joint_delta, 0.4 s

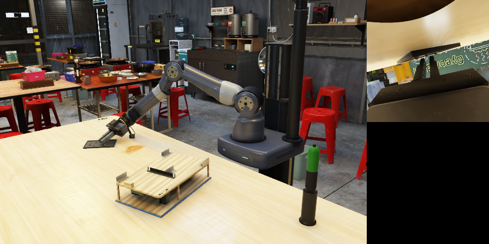R joints 62 75 53 83 58 59, 534 -507 784, 91 7 -41, -8 100 0, 12. Torso joints 430. Base. Camera 1184 949 1332, -60 -75 -29, -78 63 -3

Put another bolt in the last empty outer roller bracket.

R502515484492510501510 B500500500
